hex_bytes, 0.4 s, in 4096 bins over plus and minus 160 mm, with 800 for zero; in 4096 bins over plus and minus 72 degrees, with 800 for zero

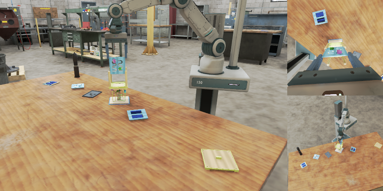R -143 196 1127, 0 100 0, -100 0 -10, 84. Base. Camera 1231, 0 35 94, 100 0 0

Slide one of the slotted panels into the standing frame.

8027F7A11800800800523800800800
